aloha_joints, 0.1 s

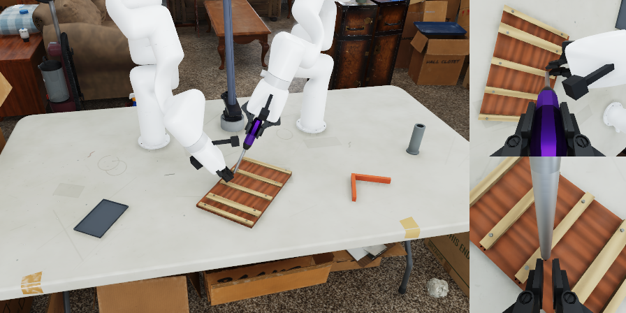R joints 1 6 21 142 60 34 -120, 432 -101 79, 0 56 -83, 100 1 0, 10. L joints 19 -4 17 125 26 46 0, 431 -8 238, 3 -39 -92, -35 -86 36, 27. Camera 1471 -266 861, -81 15 -56, 18 98 0
[0.335, -0.077, 0.295, 2.190, 0.457, 0.806, -0.008, 0.31, 0.018, 0.111, 0.370, 2.477, 1.051, 0.590, -2.100, 0.11]

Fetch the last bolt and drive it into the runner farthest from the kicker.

[0.336, -0.133, 0.311, 2.208, 0.411, 0.845, 0.096, 0.02, 0.001, 0.041, 0.346, 2.493, 0.966, 0.638, -2.036, 0.11]
